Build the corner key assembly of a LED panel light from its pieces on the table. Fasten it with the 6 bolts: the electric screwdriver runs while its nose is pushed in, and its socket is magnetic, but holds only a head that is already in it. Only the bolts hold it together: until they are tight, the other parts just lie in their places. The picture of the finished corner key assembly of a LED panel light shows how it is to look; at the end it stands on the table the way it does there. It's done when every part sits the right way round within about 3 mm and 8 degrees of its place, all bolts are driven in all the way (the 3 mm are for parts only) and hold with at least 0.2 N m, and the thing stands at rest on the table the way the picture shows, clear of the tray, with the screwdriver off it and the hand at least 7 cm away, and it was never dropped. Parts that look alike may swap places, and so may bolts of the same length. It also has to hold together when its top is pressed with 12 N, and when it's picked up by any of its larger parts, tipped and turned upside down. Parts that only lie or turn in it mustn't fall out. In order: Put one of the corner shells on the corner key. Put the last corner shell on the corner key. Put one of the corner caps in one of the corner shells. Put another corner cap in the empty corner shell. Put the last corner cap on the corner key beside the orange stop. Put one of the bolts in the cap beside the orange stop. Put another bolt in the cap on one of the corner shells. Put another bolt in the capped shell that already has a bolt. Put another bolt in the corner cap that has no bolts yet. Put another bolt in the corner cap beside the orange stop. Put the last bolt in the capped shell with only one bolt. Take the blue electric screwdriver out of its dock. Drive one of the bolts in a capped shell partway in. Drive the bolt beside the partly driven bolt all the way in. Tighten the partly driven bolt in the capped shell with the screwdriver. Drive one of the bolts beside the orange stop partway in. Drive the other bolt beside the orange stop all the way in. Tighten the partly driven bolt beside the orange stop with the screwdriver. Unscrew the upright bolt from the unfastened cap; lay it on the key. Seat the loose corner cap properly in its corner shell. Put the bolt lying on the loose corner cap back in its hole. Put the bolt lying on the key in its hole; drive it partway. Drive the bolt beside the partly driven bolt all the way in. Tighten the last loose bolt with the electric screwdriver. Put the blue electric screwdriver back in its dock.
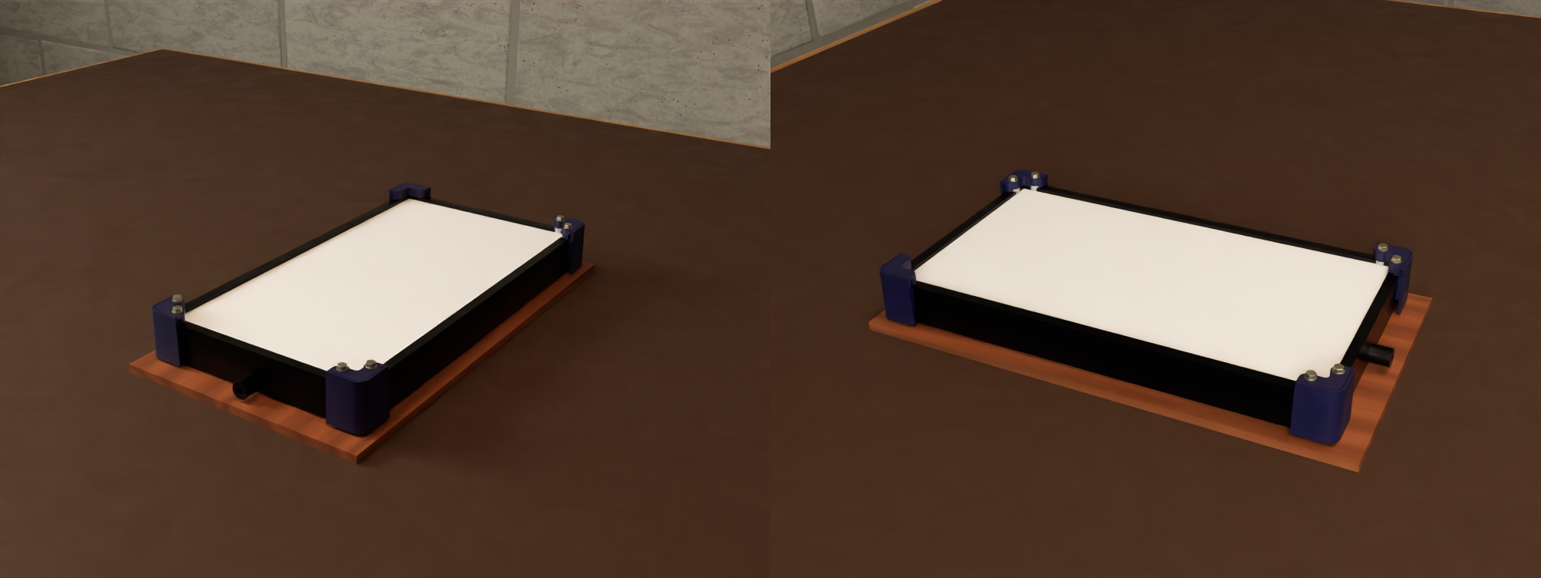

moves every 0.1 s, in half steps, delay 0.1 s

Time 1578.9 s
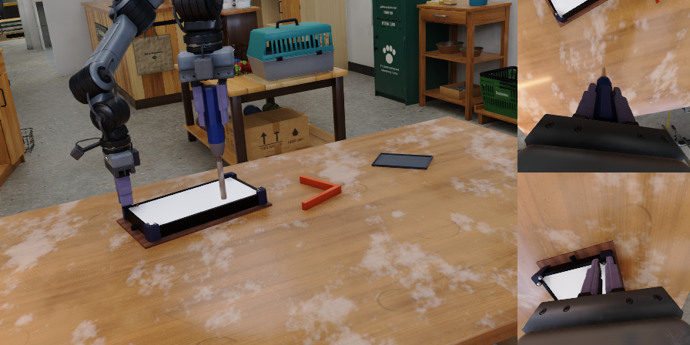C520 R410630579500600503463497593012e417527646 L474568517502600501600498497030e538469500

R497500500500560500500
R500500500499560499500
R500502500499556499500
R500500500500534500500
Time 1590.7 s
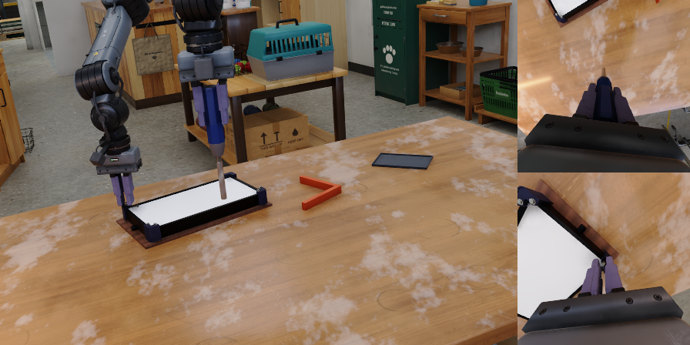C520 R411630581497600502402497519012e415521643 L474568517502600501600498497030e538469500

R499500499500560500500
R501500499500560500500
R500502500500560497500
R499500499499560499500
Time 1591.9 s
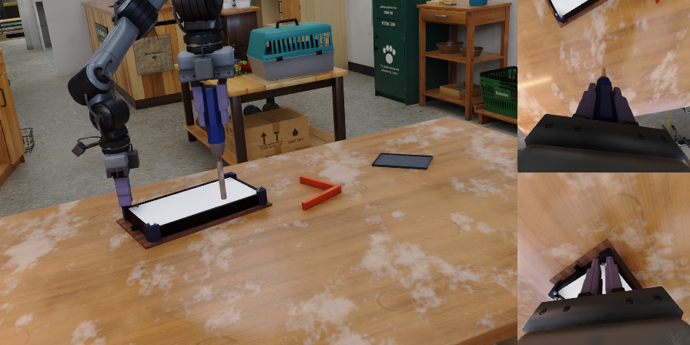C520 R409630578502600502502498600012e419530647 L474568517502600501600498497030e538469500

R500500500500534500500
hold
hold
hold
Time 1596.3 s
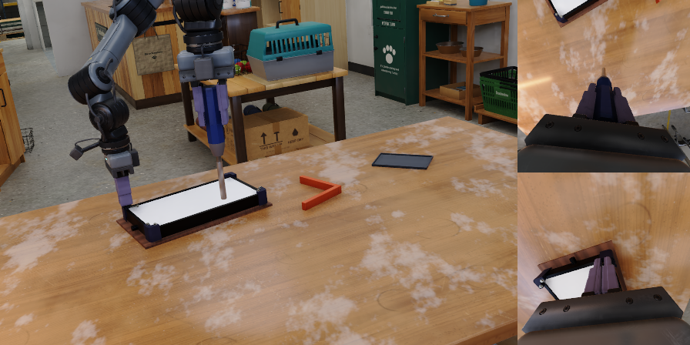C520 R410630579501600503448498586005e417526645 L474568517502600501600498497030e538469500

R499500499500424500500
R500500497501424501500
R500500497500422503500
R499500499499422501500
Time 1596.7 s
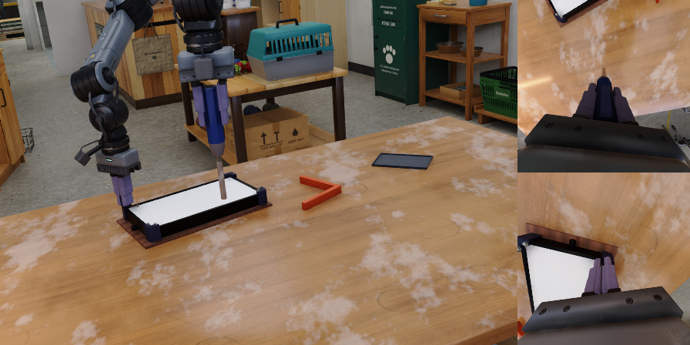C520 R410631580498600504409497542005e416522643 L474568517502600501600498497030e538469500

R499498499499422499500
R499498499500422500500
R501498499499422501500
R501500499499424501500
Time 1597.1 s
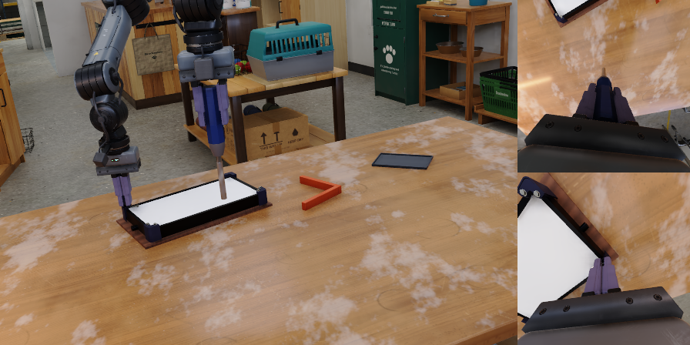C520 R410630581496600502402497483005e414518641 L474568517502600501600498497030e538469500

R500500500500424500500
R500500497500422500500
R500500497501422501500
R501500499501422501500
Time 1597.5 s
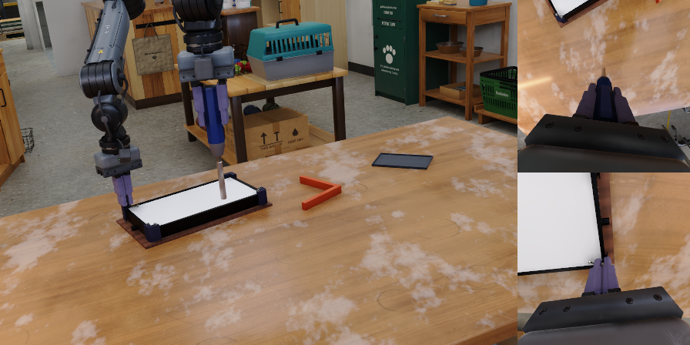C520 R409631581496600499428496431005e414514638 L474568517502600501600498497030e538469500

R501500499500422500500
R500500500500428500500
R500500500500456500500
hold
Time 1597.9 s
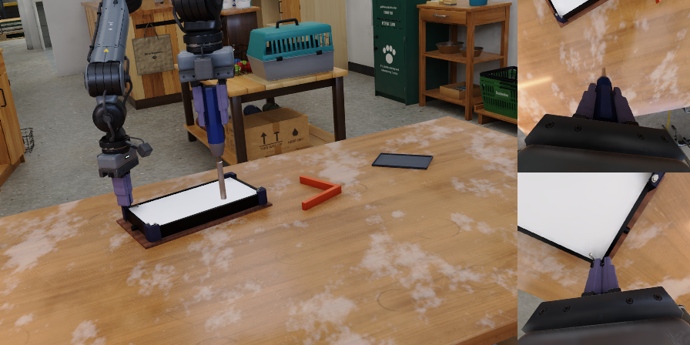C520 R408631581496600497475497403005e414510635 L474568517502600501600498497030e538469500

hold
hold
R500500500500500500514
R500500500500500500507
hold
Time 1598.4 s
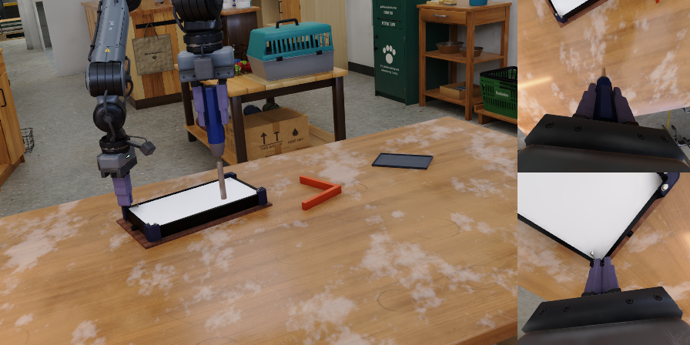C520 R408631581496600497477497403005e414510635 L474568517502600501600498497030e538469500

hold
hold
hold
hold
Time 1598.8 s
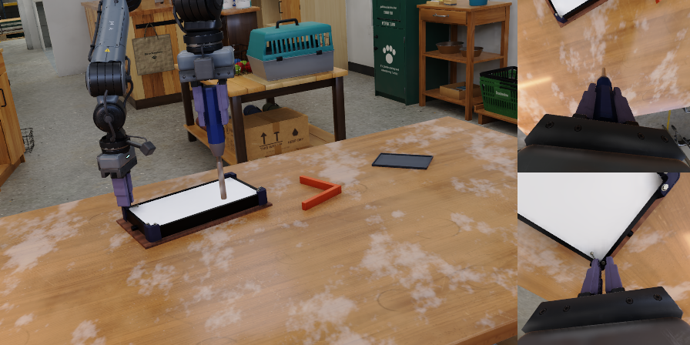C520 R408631581496600497477497403012e414510635 L474568517502600501600498497030e538469500

hold
hold
hold
hold
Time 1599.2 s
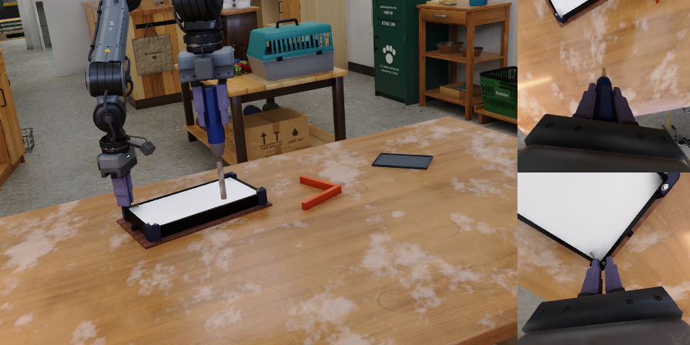C520 R408631581496600497477497403012e414510635 L474568517502600501600498497030e538469500

hold
hold
hold
hold
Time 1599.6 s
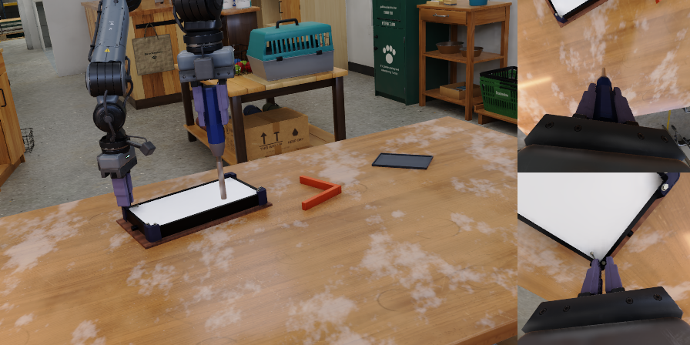C520 R408631581496600497477497403012e414510635 L474568517502600501600498497030e538469500

hold
hold
R500500500500504500500
R500500500500526500500
R500500500500548500500
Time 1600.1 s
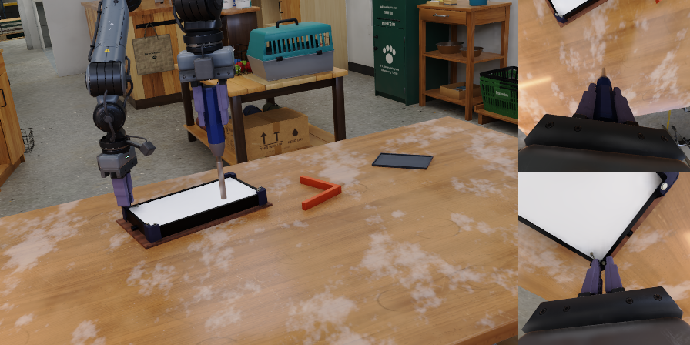C520 R409630581496600498469497405012e414511636 L474568517502600501600498497030e538469500

R500500500500558500500
R500500500500560500500
R499500499500560500500
R500500500500560500500
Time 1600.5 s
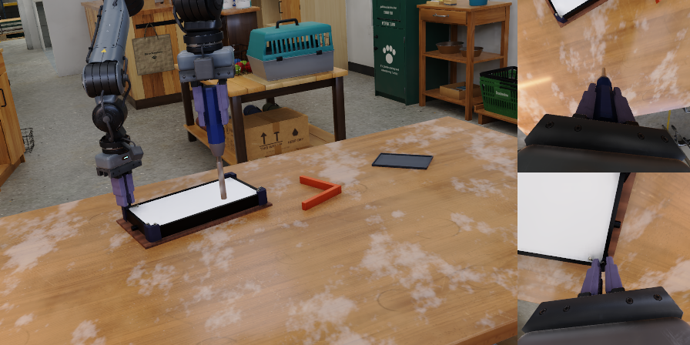C520 R409631581496600500430497428012e414514638 L474568517502600501600498497030e538469500

R500500500500560500500
R499500501500560500500
R500500500499560499500
R500500500499560499500
